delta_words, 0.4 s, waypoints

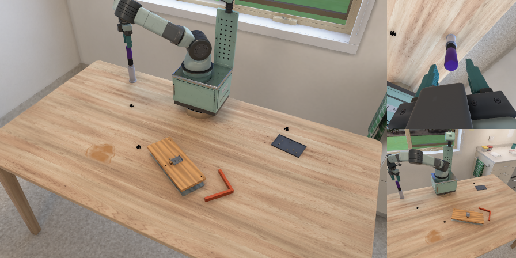R -365 903 1769, 0 100 0, -38 0 93, 56. Camera 1160, 1 66 75, 100 -1 0

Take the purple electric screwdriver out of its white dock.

R right 1 down 92 near 1
